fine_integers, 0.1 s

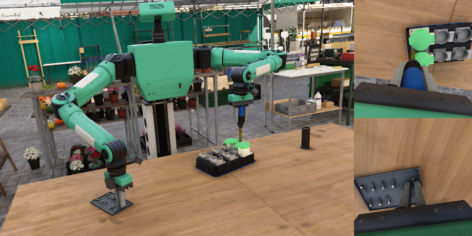R 664 -367 19, 0 0 -100, 88 48 0, 8. L 476 250 199, -1 -2 -100, 0 -100 2, 36. Base. Camera 1671 -445 600, -92 29 -27, 32 94 -7
66398,-36689,1894,16065,26969,-50,839,47648,24965,19863,31215,-58,-165,3588,0,0,0

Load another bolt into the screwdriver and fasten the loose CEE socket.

66327,-36727,1798,16065,26968,-53,920,47609,25087,19587,31210,-61,-196,0,0,-9,-1
